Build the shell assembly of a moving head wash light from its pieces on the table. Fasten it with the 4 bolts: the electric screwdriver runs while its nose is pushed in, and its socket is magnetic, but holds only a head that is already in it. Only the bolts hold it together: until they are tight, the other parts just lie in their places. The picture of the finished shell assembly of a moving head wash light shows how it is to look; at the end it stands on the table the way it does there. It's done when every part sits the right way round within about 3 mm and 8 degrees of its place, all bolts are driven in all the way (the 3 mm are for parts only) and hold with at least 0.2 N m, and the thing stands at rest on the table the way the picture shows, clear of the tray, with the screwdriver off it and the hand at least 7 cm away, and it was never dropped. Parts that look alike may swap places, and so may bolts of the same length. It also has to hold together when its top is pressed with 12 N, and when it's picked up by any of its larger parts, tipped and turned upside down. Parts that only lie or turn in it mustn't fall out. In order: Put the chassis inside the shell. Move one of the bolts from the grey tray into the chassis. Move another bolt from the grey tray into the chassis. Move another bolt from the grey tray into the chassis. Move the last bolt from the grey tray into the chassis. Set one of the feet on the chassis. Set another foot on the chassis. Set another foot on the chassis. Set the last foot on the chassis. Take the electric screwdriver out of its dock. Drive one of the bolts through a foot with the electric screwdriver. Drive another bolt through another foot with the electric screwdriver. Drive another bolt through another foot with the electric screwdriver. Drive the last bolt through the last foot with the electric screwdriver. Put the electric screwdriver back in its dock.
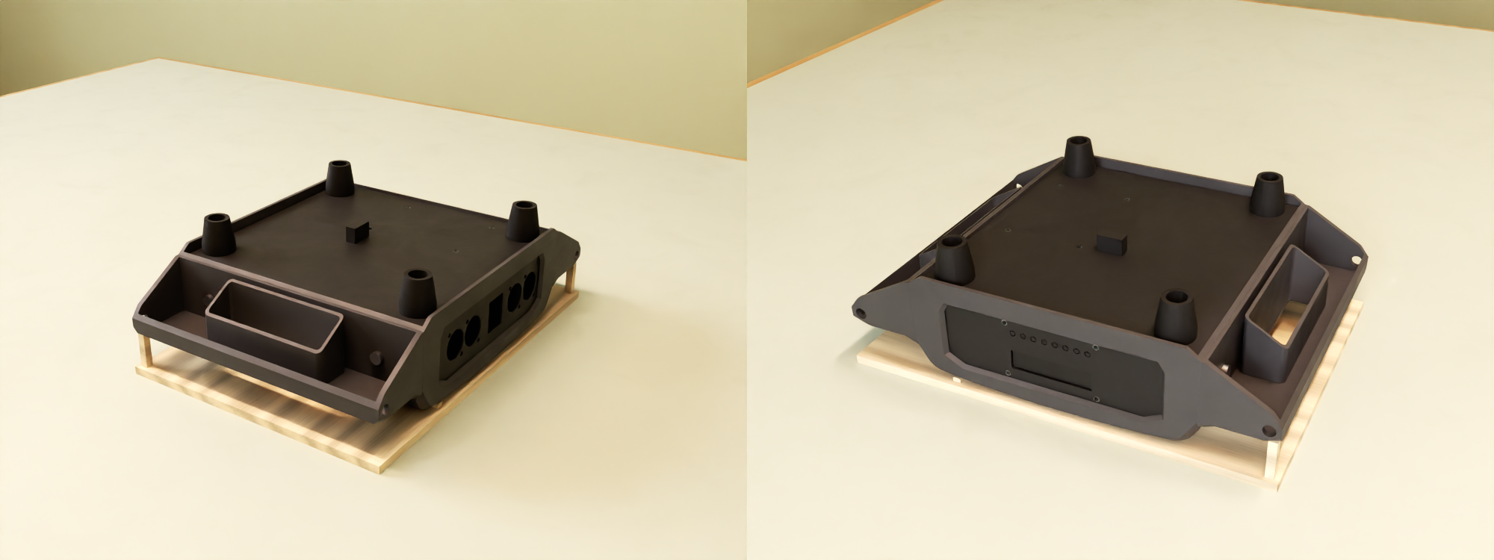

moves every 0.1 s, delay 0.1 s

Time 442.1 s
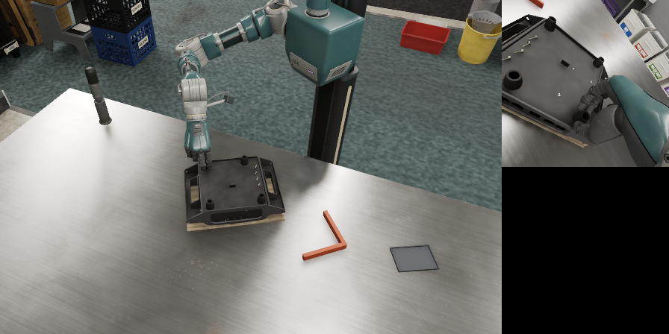C545 R464728483501600500512500401019t516529624i523562625m506564625r489542558l478541553e447695586

Rt499494500r500499505l500499504
Rt499496500m500505500r501499505l500499504
Rr501499504l501499503
hold
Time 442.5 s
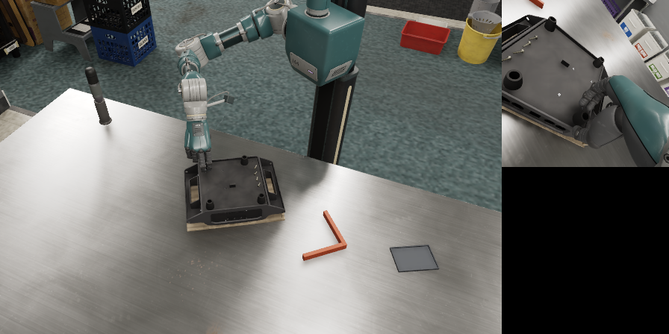C545 R464728483501600500512500401035t515522624i523572625m506572625r490540564l478540558e447695586

hold
Rl500500501
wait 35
R501498499
R501492499
R501484499
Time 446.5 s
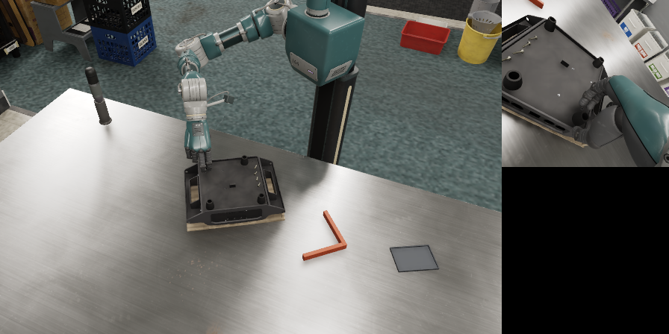C545 R464728482501600500512500401036t515521624i523572625m506573625r490540566l479539560e447695586

R501474499
R499465500500500502500
R494458505501500505500
R487458512502501508500
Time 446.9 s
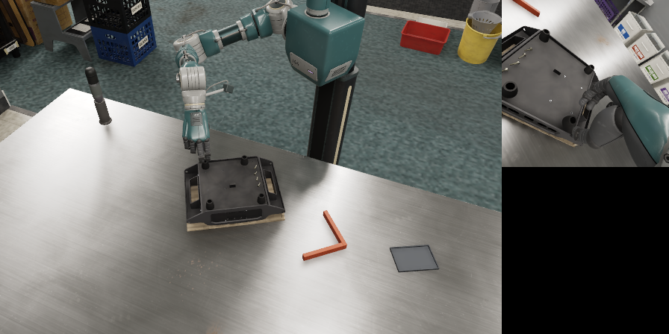C545 R463716482499600500512500401036t515521624i523572625m506573625r490540566l479539560e446690584

R478464520504502512500
R472474527505503516500
R468487531505503518500e493480523
R467496533505503518500
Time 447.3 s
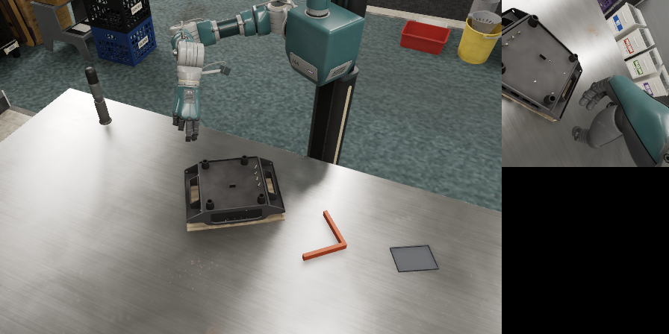C545 R452703492480598505509507401036t515521624i523572625m506573625r490540566l479539560e442680588

R467500533506503519500
R468500532506503519500
R469500532505503519500
R469500532505503519500
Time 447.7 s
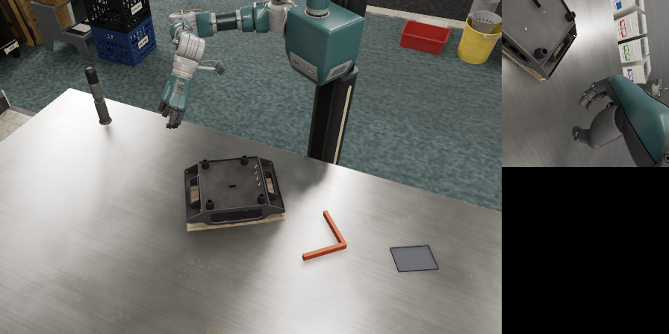C545 R437702506455588513501515401036t515521624i523572625m506573625r490540566l479539560e440675599

R468501532505503519500
R467501531506503519500
R467502531506504519500e502497526
R467501531505503519500
